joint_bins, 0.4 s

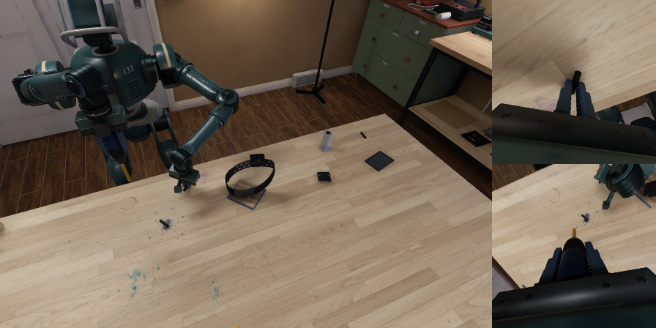R joints 117 -3 -90 37 -72 110 -132, 546 -19 1148, 0 0 -100, 10 100 0, 38. L joints 78 35 -97 91 -89 85 15, 429 156 776, -25 1 -97, -64 -76 15, 10. Torso joints 334. Base. Camera 1222 104 1691, -64 26 -72, 37 93 0

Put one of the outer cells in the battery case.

128 128 128 128 128 128 128 64 138 137 134 137 134 137 129 19 128 128 128 128
